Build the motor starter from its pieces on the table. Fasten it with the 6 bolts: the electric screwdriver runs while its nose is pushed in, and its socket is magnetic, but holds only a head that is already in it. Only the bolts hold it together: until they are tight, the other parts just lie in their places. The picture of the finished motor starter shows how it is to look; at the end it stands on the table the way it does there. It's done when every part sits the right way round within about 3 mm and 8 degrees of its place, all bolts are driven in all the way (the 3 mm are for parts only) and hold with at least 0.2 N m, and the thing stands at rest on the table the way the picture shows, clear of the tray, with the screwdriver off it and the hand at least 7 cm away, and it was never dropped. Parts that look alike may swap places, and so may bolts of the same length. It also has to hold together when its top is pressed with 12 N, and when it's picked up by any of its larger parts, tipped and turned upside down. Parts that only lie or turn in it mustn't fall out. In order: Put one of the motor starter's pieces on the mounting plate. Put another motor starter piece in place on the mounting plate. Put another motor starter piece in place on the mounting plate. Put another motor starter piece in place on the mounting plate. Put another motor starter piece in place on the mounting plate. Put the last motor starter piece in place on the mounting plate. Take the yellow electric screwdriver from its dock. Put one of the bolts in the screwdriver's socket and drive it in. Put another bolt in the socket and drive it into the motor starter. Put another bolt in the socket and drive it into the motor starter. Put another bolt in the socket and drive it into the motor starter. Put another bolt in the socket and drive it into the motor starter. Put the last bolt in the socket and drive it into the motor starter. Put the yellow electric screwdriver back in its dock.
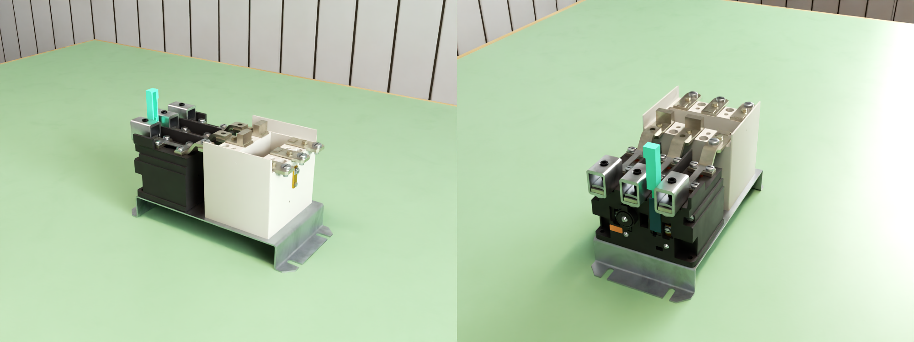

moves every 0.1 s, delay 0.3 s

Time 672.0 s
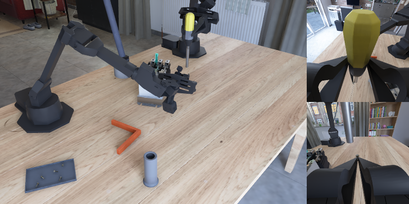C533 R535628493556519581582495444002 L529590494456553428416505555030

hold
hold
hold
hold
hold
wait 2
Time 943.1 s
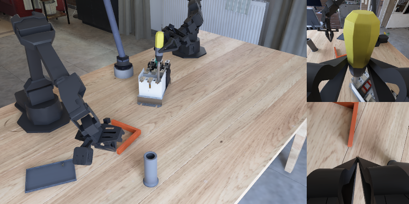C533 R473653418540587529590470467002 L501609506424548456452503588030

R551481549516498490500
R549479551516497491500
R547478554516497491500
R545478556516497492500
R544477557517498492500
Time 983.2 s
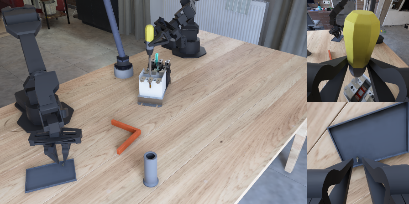C533 R426663412501600502401501489017 L492603508424552461456503590030

R499506500500501498497 L502492500
R499505499 L500491501
L499491501
L499490502
L499489502497500502500
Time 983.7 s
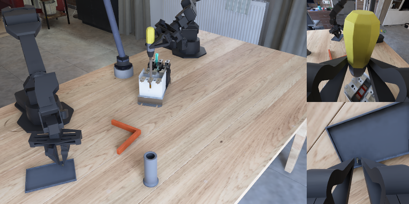C533 R426664411502600502401502489013 L493606508424552462457503590030

L499489502
hold
hold
hold
hold
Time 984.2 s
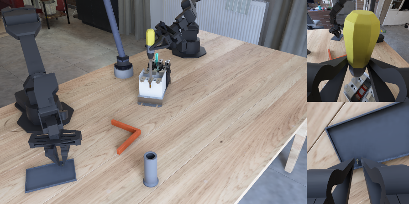C533 R426664411503600502401503489013 L493607508424552462457503590030

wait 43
R501501500 L500485501
R502503501 L502487501
R502504501 L503488502
R502505501 L505489502
R502505501 L507490503
R501504501 L507491504
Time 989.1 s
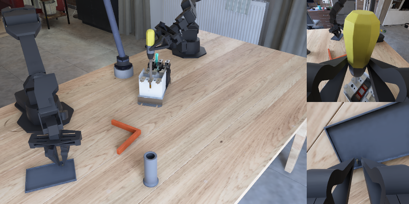C533 R426665411503600502401503489013 L493608508423552462457503590030

R501503501 L507492504
L507493503
L507494503
hold
hold
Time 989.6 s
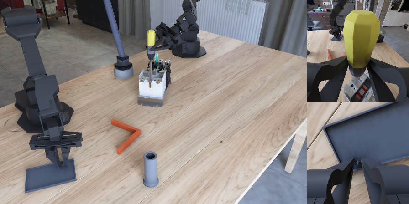C533 R426666411503600502401503489013 L493608508422550462457503590030

hold
hold
L507495502
hold
hold
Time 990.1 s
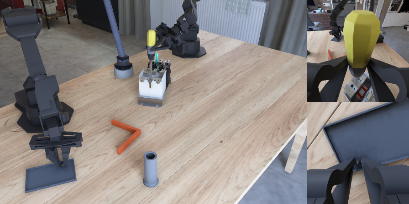C533 R426666411503600502401503489013 L493608509422549461457503590030

hold
L508495502
hold
L508495503
hold
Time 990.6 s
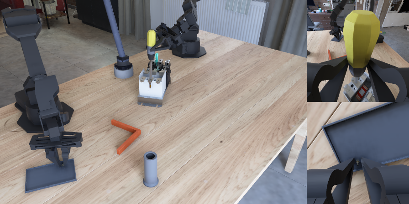C533 R426667411503600502401503489013 L493608509422549461457503590030

L508496502
hold
hold
L508496501
hold
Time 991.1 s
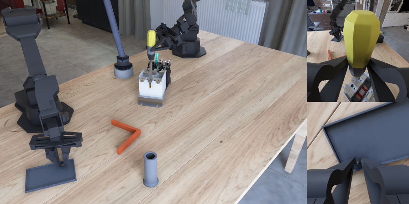C533 R426667411503600502401503489013 L493609509422549461457504590030

hold
hold
hold
L508497502
hold
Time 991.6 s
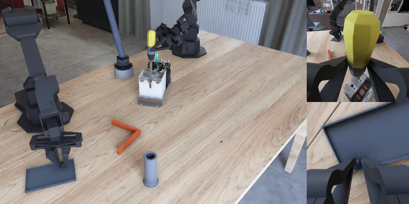C533 R426667411503600502401503489013 L493609509422549461457504590030

hold
L508497501
hold
L508497501
R501500501499500500487 L508498502
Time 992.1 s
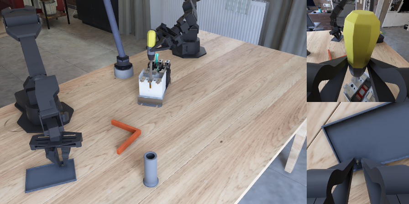C533 R426667411503600502401503489013 L493609509422549461457504590030

hold
hold
hold
hold
R501500501500500499500
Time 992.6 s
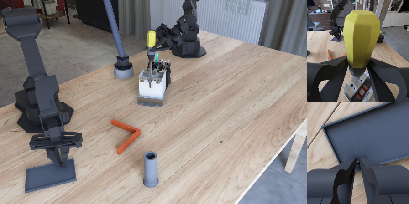C533 R426667411503600502401503489006 L493609509422549461457504590030

hold
hold
hold
hold
hold
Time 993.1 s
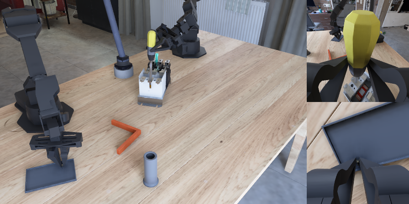C533 R426667411503600502401503489006 L493609509422549461457504590030

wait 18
R502497499499500499500
R503489495497500498500
R504486492496500498500
R504490491498501499500
R503493489
R503496488
R502498488498501499500
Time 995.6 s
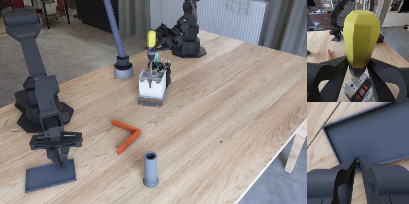C533 R426667411503600502401503489006 L493609509422549461457504590030

R502499490
R502499491498501499514
R502498492498500499507
R502498493
hold
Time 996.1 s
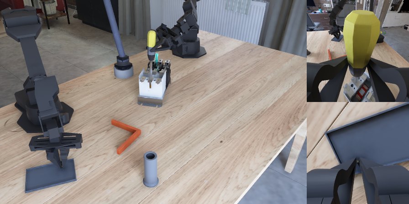C533 R426666409503600501401503490008 L493609509422549461457504590030

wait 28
R502495497
R502491500498500499500
R502488504
R502488506498501499500
R501490507
R500498506499501500500
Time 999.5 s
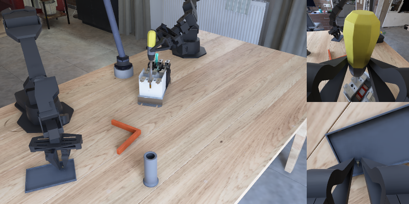C533 R426666409503600501401503490013 L493609509422549461457504590030

R500503504
R500504502499500500500
R500504502
R500503502500500500487
hold
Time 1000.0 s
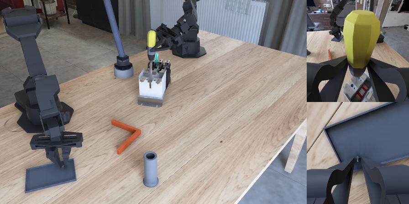C533 R426666411503600502400503491013 L493609509422549461457504590030

hold
hold
hold
hold
hold
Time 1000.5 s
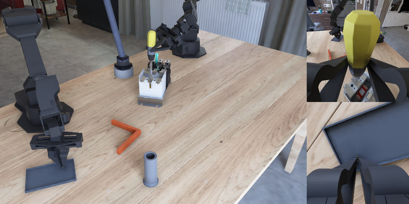C533 R426667411503600501400503491002 L493609509422549461457504590030

hold
hold
hold
hold
hold
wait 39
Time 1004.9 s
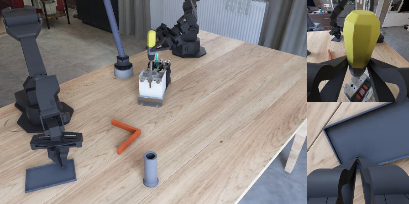C533 R426667411503600501400503491002 L493609509422549461457504590030

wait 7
R501500501500500500500
R503490497498500499500
R506479494496501498500
R510471496497504496500
R517464499498509495500
R527465506502517493500
R536470515507525492500
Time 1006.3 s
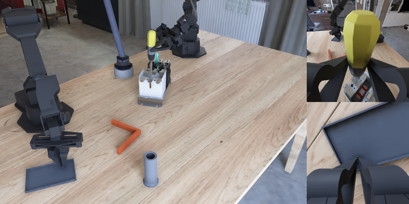C533 R426666412503600501400503492002 L493609509422549461457504590030

R542478523512533492500
R546484529516538493500
R549485532519540494500
R551484533521540495500
R552484533522540496500
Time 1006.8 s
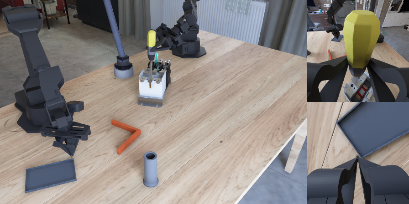C533 R438658419512599512405508529002 L493609509422549461457504590030

R552483532523539498500
R552482532525538500500
R551482532526537502500
R551484532528536504500
R550485532529535505500
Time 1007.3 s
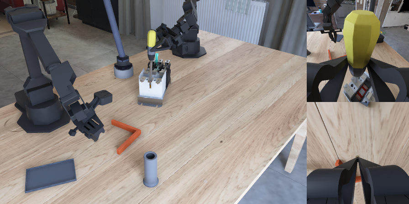C533 R454654431525593528432496573002 L493609509422549461457504590030

R549486531530534507500
R548486531531533509500
R547486532532531511500
R546486534533529513500
R546486534533527514500
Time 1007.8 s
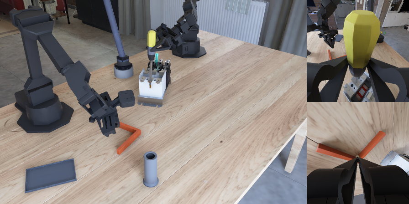C533 R472649443537581546477459589002 L493609509422549461457504590030

R546486534534526515500
R546487533534525517500
R546487533535524518500
R546486531535522519500
R545485531535521520500
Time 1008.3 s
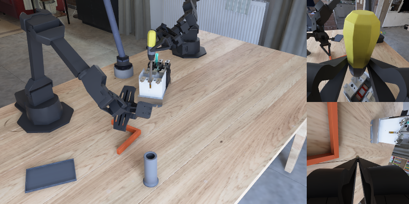C533 R490646458545562564527422557002 L493609509422549461457504590030

R545484532535520521500
R546483534535519522500
R549482535535518523500
R551481535534518523500
R552480536534517524500
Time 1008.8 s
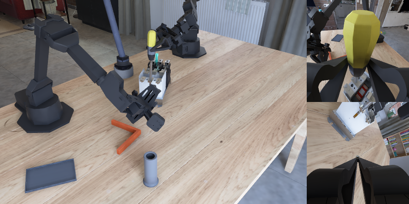C533 R506642470550543575563422503002 L493609509422549461457504590030

R553477537534516525500
R552474538533514525500
R548470537531512523500
R540469533526510518500
R531467526520507512500
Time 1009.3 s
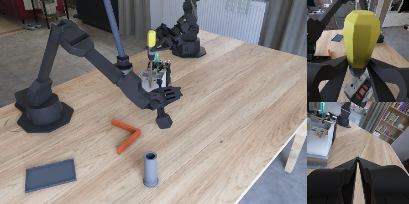C533 R525637483556527579581460456002 L493609509422549461457504590030

R520460517511504504500
R511456510505502498500
R505461505
R502466502
R502473500500501495500
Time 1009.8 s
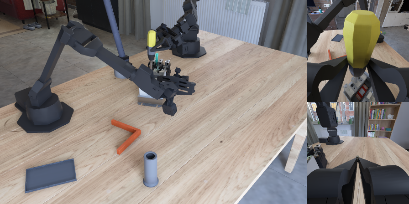C533 R535629493558518579581490442002 L493609509422549461457504590030

R502480499500501496500
R502481499500501497500
hold
hold
hold
R501482500
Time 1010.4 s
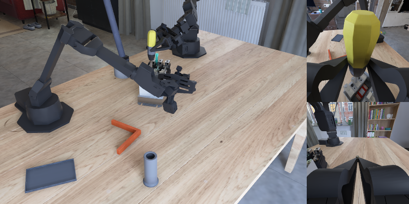C533 R535628493559518579581492442002 L493609509422549461457504590030

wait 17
R501482500
hold
hold
hold
hold
hold
hold
L507494501
L506477503497499500500
L506457506494499502500
L508447505493497502500
L512439502494495502500
L524430495493489502500
L537425489492485501500
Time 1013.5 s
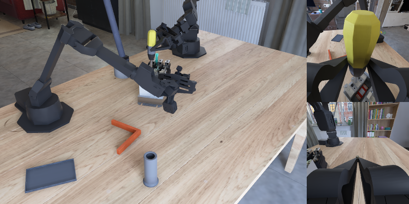C533 R535628493559518579581492442002 L494609509422549461457504590030

L547427485492481501500
L555428484492478500500
L559429485492476500500
L560430487491475500500
L556436488490476500500
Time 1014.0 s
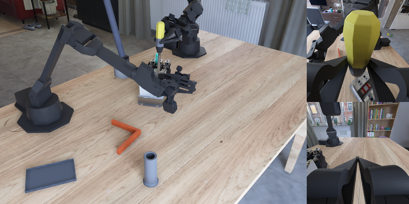C533 R536628493559518579581492442002 L506597503431551448441502581030

L550444490490479500500
L538457494491484500500
L527467499492489500500
L515471503492493500500
L507473506
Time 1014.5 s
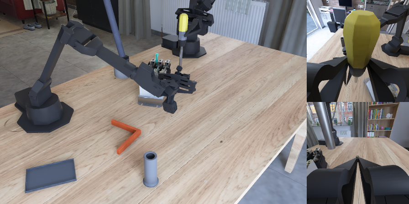C533 R536628493559518579581492442002 L526590495450552430420504560030

L503470508
hold
hold
hold
hold
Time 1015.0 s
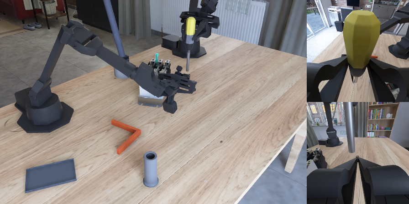C533 R536628493559518579581492442002 L530593494455552427417504555030

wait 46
L501464508
L505466508
L508468508
L510470508
L508470508
L503470508
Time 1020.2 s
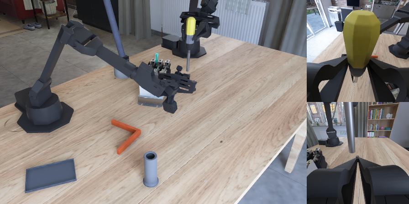C533 R536628493559518579581492442002 L530593494455552427417505555030

L500470508
L498470507
L498469507
hold
hold
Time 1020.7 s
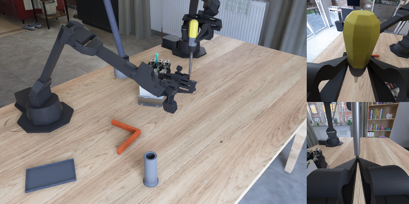C533 R536628493559518579581492442002 L533595494455551427417505555030

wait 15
L498470507
L498472507
L497474507
L496475506
L495477505
L495478504
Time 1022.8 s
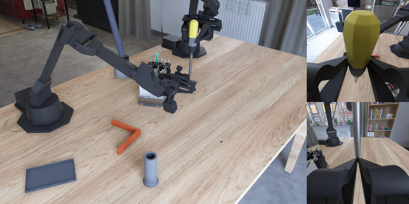C533 R535628493559518579581492442002 L532595494455550426416505555030

L496479504
hold
hold
hold
hold
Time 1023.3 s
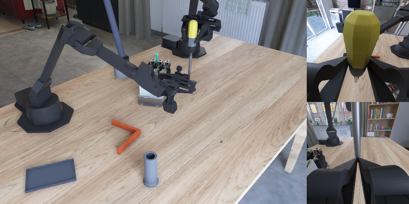C533 R535628493559518579581492442002 L532595493455550426416506554030

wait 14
L499481506
L501483507
L502486507
L503489507
L503491506
L503493506
L503493505
hold
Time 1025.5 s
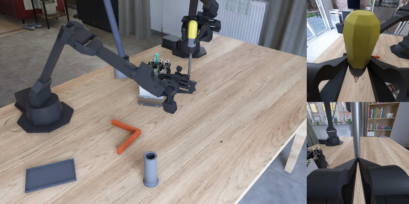C533 R535629493558519579581491442002 L532596494454548425417506555030

L503491504
L503488503
L502487503
L501486503
L500486502
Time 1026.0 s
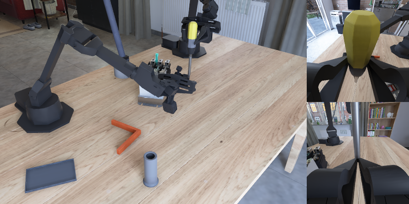C533 R535629493558519579581491442001 L532597494454548425417506555030

hold
L500486503
hold
hold
hold
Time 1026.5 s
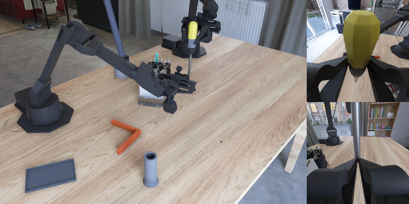C533 R535629493558519579581491442002 L532597494455548425416506554030

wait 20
R502479498501501496514
R502479498501501496507
hold
hold
R501480499500500496511 L500485502
L500482501497500501500
L500477500496500501500
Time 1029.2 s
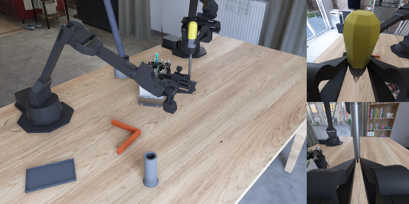C533 R535629493559519579581492442007 L532597495455548425416507555030

L500472499
L501468499496499501500
L501469499
L500472500
L500476500
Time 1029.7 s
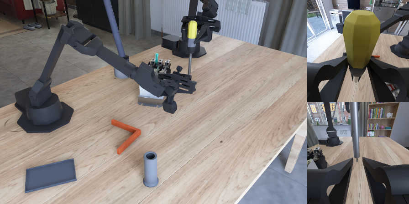C533 R535628493559519579581492442018 L532595494455548425417507555030

hold
hold
hold
hold
hold
